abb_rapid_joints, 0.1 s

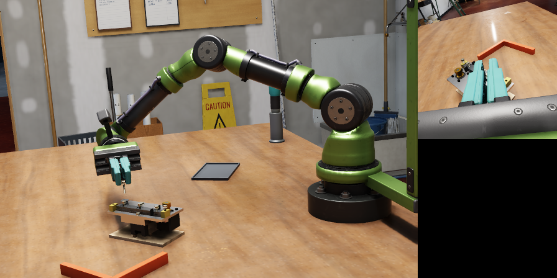R joints 41 64 15 69 6 125 3, 454 -74 113, 0 99 -16, 100 -1 -1, 8. Camera 561 1185 455, -22 -95 -22, -97 24 -7
MoveAbsJ [41.2,63.7,15.4,69.3,6.0,124.9,2.6], vmax, fine, tool0;
g_MoveTo 8.2;

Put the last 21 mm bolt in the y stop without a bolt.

MoveAbsJ [38.5,65.7,14.9,66.2,8.7,123.4,4.7], vmax, fine, tool0;
g_MoveTo 0.2;
